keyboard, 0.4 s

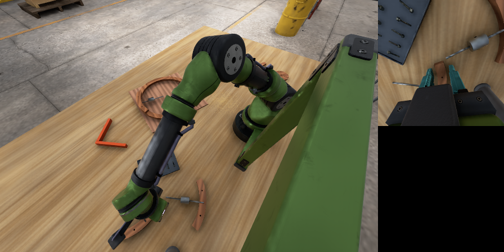R -109 517 26, 0 100 0, 91 0 -42, 40. Camera 534, 0 83 55, 100 0 0

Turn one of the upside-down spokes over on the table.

> a2 r25 w1 q4 z7
